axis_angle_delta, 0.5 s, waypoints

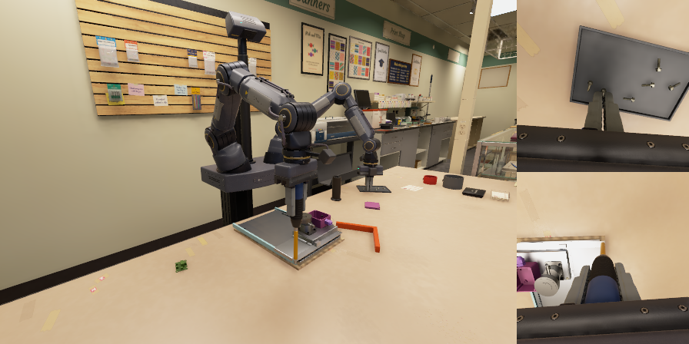R 610 -295 932, -1 0 -100, 10 -100 0, 32. L 424 437 776, 2 -3 -100, 66 75 -1, 2. Base. Camera 990 -696 1163, -78 58 -24, 61 79 -4

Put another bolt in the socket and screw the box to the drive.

right position: 0.0 0.0 0.8; rotation: -0.55 -0.38 0.74 0.8; gripper: 2.2
left position: 0.1 -0.3 1.1; rotation: 0.22 0.07 0.97 1.1; gripper: 0.0
base: 0.0 -0.1 0.0
